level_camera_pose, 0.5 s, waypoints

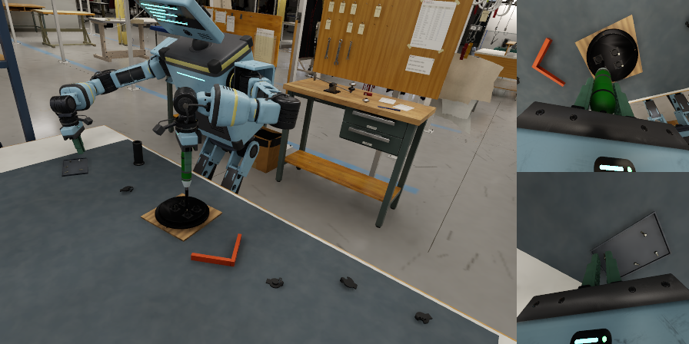R -717 650 1292, 17 98 3, 12 1 -99, 12. L -184 483 922, 0 100 1, -38 -1 93, 33. Base. Camera 1466, 4 47 88, 100 -10 0
R321662573517598503512501401012 L454621480500600501462499593033 B500500500

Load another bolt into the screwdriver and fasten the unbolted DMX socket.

L454622480500600501462499593000
